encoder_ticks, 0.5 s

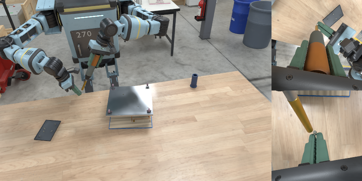R joints 96 40 -92 99 -83 64 -40, 473 -112 190, -3 41 -91, 100 8 0, 2. L joints 103 27 -77 101 -84 73 96, 459 -6 351, 4 -49 -87, 36 -81 47, 34. Torso joints 486. Base. Camera 1445 56 927, -77 12 -62, 18 98 -4
3136,2507,998,3175,1105,2772,1593,2,3225,2355,1172,3202,1097,2881,3137,34,486,0,0,2048

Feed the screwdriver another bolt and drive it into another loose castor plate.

3136,2507,998,3175,1105,2772,1593,0,3216,2347,1167,3186,1090,2874,3126,1,486,0,0,2048
